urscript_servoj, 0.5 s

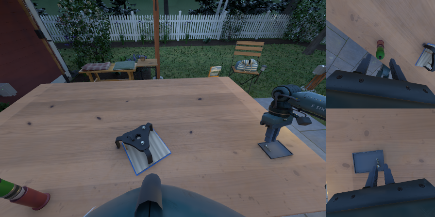R joints 71 75 -81 83 -93 100 -3, 370 -507 64, -34 -3 -94, -20 98 4, 18. L joints 115 103 -87 133 -75 114 -119, 242 406 239, 0 0 -100, 48 -88 0, 52. Torso joints 327. Base. Head -5 41. Camera 113 -7 503, 75 -6 -66, -8 -100 0
servoj([1.2382, 1.3067, -1.4116, 1.4478, -1.6215, 1.7432, -0.0600]) # right
rq_move(214) # right
servoj([2.0046, 1.8025, -1.5180, 2.3209, -1.3063, 1.9846, -2.0686]) # left
rq_move(134) # left
set_torso([0.327])
set_base([0.000, 0.000, 0.0000])
set_head([-0.0832, 0.7167])

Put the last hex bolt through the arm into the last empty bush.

servoj([1.1981, 1.2874, -1.4311, 1.4056, -1.6522, 1.6915, -0.0482]) # right
